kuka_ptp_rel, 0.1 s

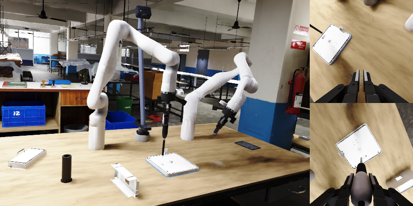R joints 27 20 -15 94 5 66 17, 397 -72 248, 0 0 -100, 86 -50 0, 34. L joints -50 47 -69 104 19 65 121, 404 273 172, -24 -40 -89, -61 77 -19, 8. Camera 1456 -725 551, -86 47 -18, 47 88 8

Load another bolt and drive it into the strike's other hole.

R: PTP_REL {A1 0.01, A2 0.15, A3 0.02, A4 0.43, A5 0.06, A6 -0.57, A7 -0.05}
R: GRIP(0.0)
L: PTP_REL {A1 1.42, A2 -3.69, A3 -0.10, A4 1.14, A5 2.36, A6 -0.92, A7 -1.00}
L: GRIP(9.0)
